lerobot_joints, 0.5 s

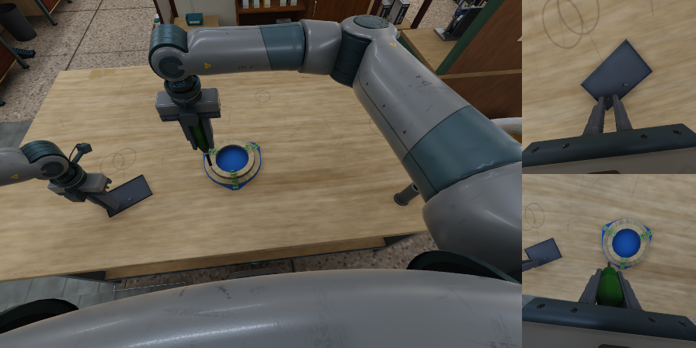R joints 84 4 -88 98 -98 92 -86, 519 109 222, 3 1 -100, 0 -100 -1, 34. L joints 84 69 -121 112 -107 57 42, 455 447 31, -1 0 -100, -11 -99 0, 19. Torso joints 761. Camera 122 -4 710, 50 -6 -86, -11 -99 0
{"right_j1.pos": 83.6, "right_j2.pos": 3.7, "right_j3.pos": -87.6, "right_j4.pos": 97.7, "right_j5.pos": -97.8, "right_j6.pos": 92.1, "right_j7.pos": -86.4, "right_grip.pos": 26, "left_j1.pos": 84.3, "left_j2.pos": 69.5, "left_j3.pos": -121.1, "left_j4.pos": 111.8, "left_j5.pos": -107.3, "left_j6.pos": 57.3, "left_j7.pos": 41.7, "left_grip.pos": 15, "t1.pos": 761.4}

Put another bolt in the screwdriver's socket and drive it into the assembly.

{"right_j1.pos": 83.1, "right_j2.pos": 3.0, "right_j3.pos": -86.5, "right_j4.pos": 105.6, "right_j5.pos": -97.0, "right_j6.pos": 94.7, "right_j7.pos": -78.0, "right_grip.pos": 18, "left_j1.pos": 85.9, "left_j2.pos": 68.3, "left_j3.pos": -123.3, "left_j4.pos": 110.6, "left_j5.pos": -106.9, "left_j6.pos": 56.0, "left_j7.pos": 8.2, "left_grip.pos": 15, "t1.pos": 761.4}
